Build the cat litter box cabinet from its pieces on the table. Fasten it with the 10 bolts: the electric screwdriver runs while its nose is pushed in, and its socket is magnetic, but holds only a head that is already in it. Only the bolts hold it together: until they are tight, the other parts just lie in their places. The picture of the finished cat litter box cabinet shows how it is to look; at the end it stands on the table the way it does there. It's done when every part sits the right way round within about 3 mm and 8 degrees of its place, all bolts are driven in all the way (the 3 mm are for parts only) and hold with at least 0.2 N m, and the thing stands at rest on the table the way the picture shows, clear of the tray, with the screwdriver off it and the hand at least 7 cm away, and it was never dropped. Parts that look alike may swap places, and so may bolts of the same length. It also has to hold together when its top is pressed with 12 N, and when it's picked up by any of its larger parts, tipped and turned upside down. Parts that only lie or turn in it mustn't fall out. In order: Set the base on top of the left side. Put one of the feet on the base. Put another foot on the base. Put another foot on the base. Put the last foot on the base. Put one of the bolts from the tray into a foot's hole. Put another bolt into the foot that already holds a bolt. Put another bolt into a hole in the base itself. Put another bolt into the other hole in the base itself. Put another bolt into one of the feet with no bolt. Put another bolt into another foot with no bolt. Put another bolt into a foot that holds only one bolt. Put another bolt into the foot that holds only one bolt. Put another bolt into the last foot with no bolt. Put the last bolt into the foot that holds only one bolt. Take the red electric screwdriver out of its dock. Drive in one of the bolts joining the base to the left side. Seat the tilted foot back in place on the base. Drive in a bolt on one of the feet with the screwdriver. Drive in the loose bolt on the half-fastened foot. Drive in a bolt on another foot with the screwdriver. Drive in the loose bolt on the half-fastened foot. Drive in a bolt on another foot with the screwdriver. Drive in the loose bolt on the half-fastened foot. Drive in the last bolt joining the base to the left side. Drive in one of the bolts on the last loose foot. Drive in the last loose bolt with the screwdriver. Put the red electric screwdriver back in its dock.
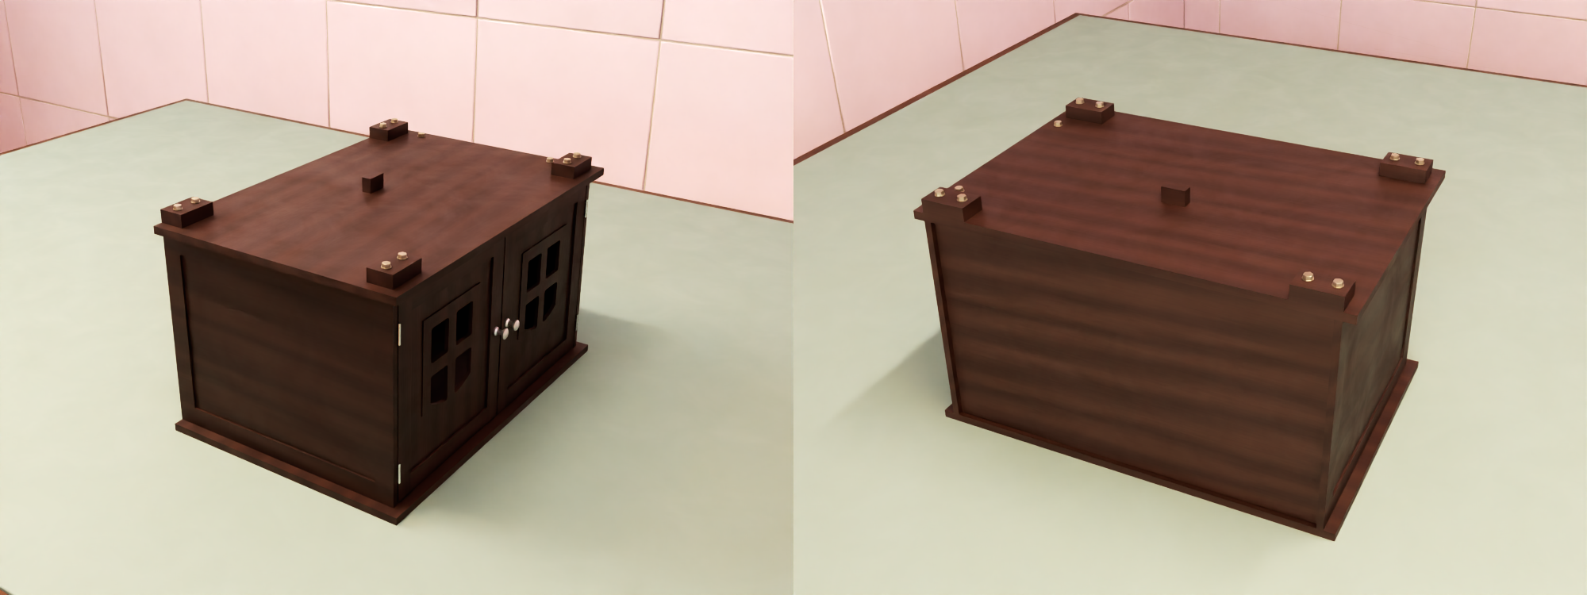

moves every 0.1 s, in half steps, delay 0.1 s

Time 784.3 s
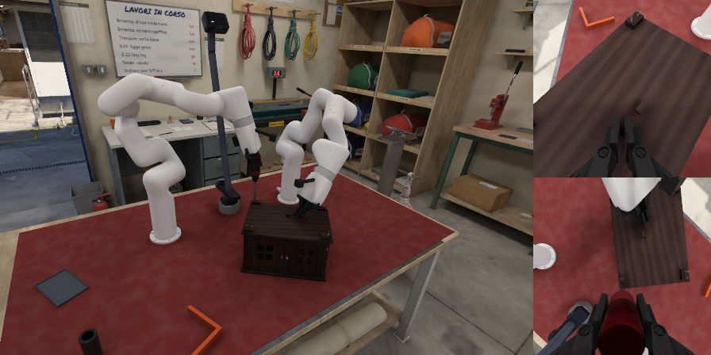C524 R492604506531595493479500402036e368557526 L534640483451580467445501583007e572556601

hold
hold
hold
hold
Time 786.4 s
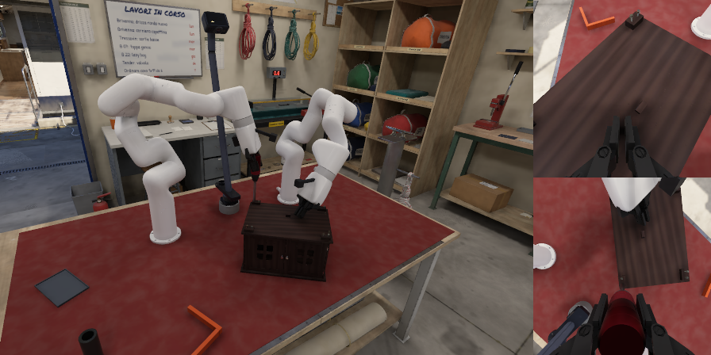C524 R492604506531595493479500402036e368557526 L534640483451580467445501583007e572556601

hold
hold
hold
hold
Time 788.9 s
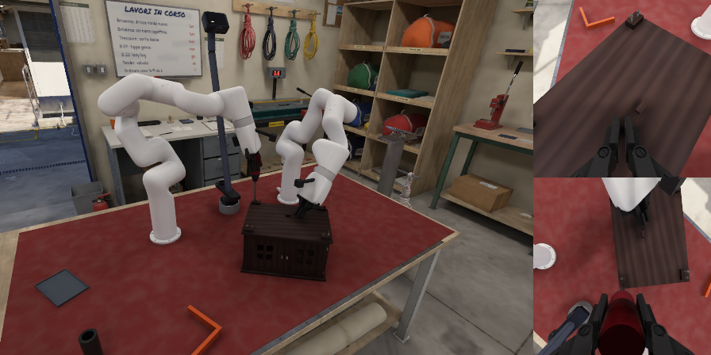C524 R492604506531595493479500402036e368557526 L534640483451580467445501583007e572556601

R498490499
R497476501
R499462502
R499460494
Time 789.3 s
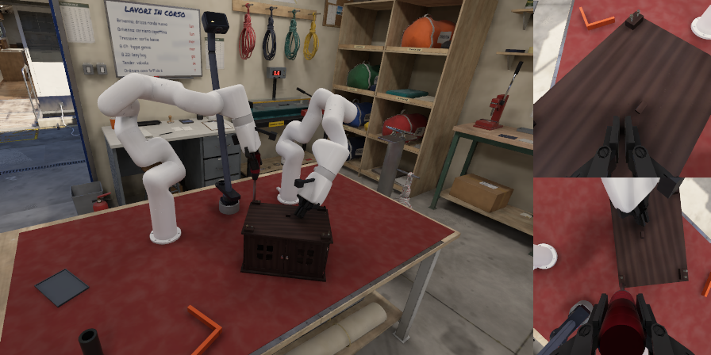C524 R492599507531595494479500402036e368556526 L534640483451580467445501583007e572556601

R498478474
R493496450
R490498421
R488500406
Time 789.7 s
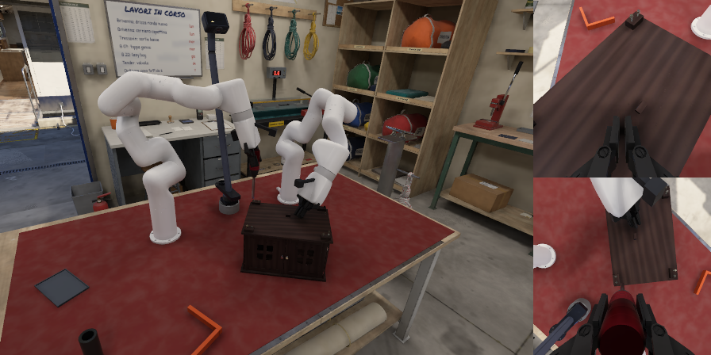C524 R491597497530595493479500402036e369556525 L534640483451580467445501583007e572556601

R487498403
R489498409
R487498407
R487500407
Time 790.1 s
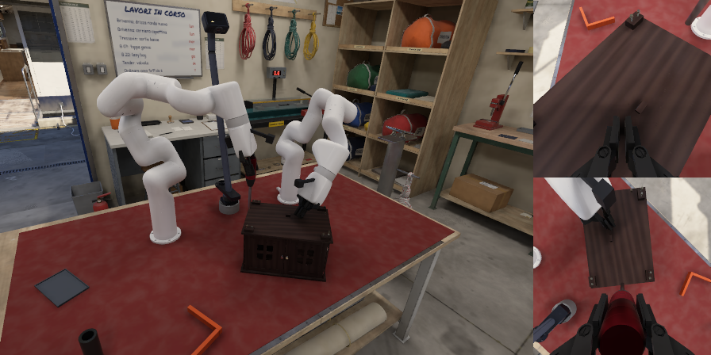C524 R488597478530595494479500402036e372554523 L534640483451580467445501583007e572556601

R486500405
R490502421
R494502448
R498500474
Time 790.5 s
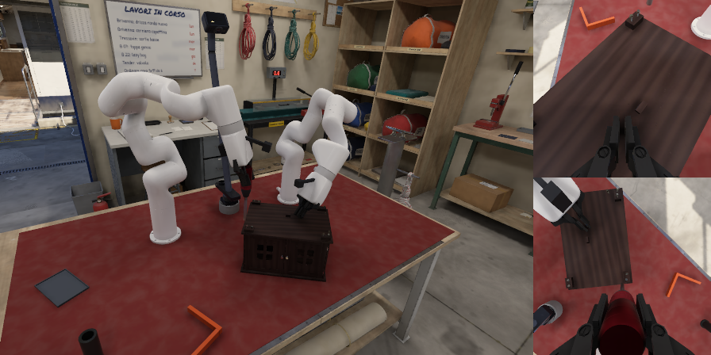C524 R486598462530595494479501402036e376552520 L534640483451580467445501583007e572556601

hold
R500498500
hold
hold
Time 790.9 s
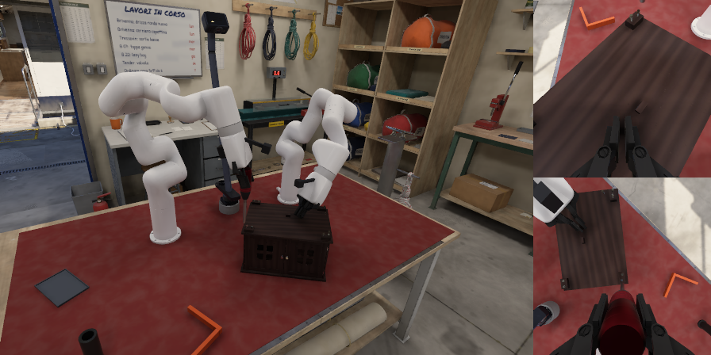C524 R486598460530595493479500402036e377552520 L534640483451580467445501583007e572556601

hold
hold
hold
hold
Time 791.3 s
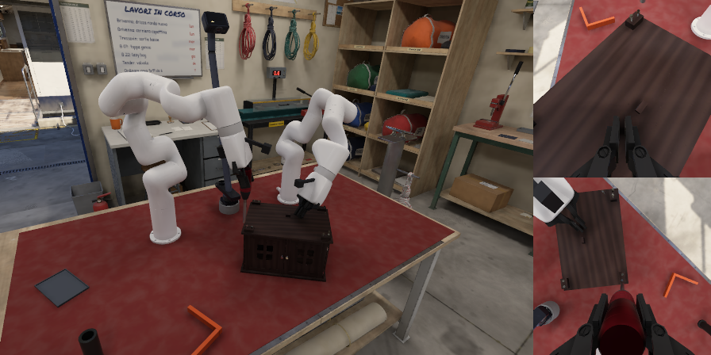C524 R486598461530595493479500402036e377552520 L534640483451580467445501583007e572556601

hold
hold
hold
hold
hold
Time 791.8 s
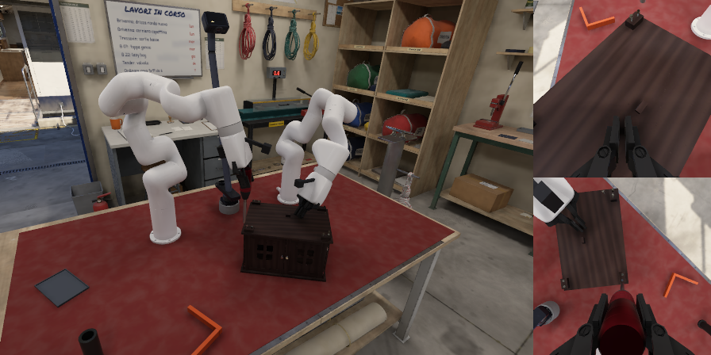C524 R486598461530595493479500402036e377552520 L534640483451580467445501583007e572556601

hold
hold
hold
hold
